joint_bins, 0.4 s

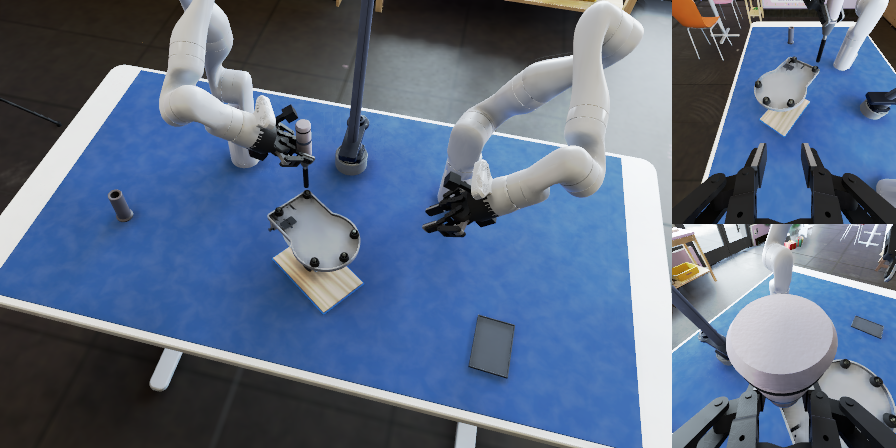R joints 4 13 -7 105 -45 85 -58, 307 -59 354, -39 67 -63, 87 50 0, 35. L joints -70 29 -68 98 -20 75 100, 418 270 350, 0 -72 -70, -100 0 0, 39. Camera 1166 220 1309, -57 -13 -81, -24 97 2

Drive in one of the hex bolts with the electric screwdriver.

129 130 128 127 128 127 128 0 128 128 128 128 128 128 128 115
